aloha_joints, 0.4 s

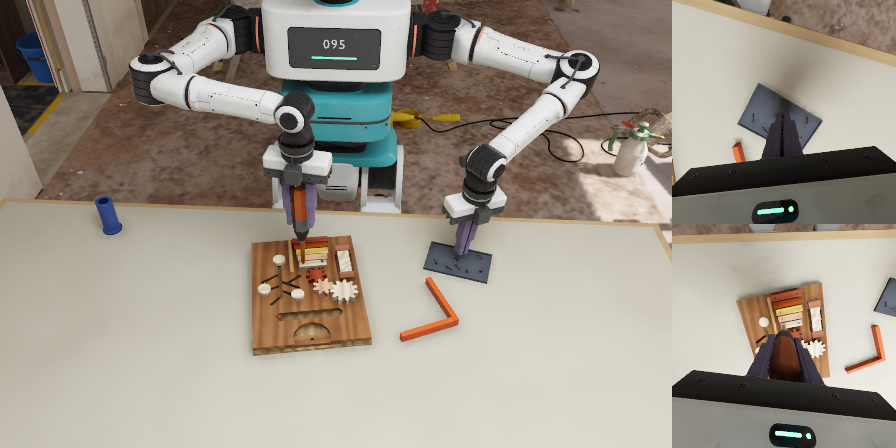R joints 94 22 -93 99 -86 88 -94, 432 -53 170, -1 0 -100, 17 99 0, 33. L joints 79 69 -102 115 -98 74 -110, 356 313 35, -9 -4 -100, -40 92 0, 2. Torso joints 353. Base. Camera 1364 76 975, -75 -4 -66, -6 100 0
[1.387, 1.205, -1.781, 2.009, -1.703, 1.288, -1.912, 0.02, 1.643, 0.388, -1.623, 1.721, -1.502, 1.531, -1.641, 0.26, 0.353, 0.000, 0.000, 0.000]

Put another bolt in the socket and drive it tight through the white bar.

[1.378, 1.037, -1.730, 1.666, -1.204, 1.420, -1.959, 0.03, 1.639, 0.389, -1.630, 1.727, -1.513, 1.527, -1.635, 0.18, 0.353, 0.000, 0.000, 0.000]
